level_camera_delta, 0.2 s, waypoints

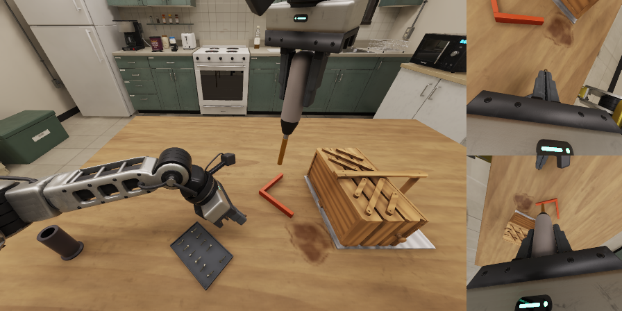R 110 100 294, 9 99 9, -69 -1 72, 36. L 16 378 228, 60 80 0, 34 -26 -91, 2. Base. Camera 485, 0 62 78, 100 0 0

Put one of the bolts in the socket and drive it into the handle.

R500499500500500500490 L526470519511512470498 B500500500
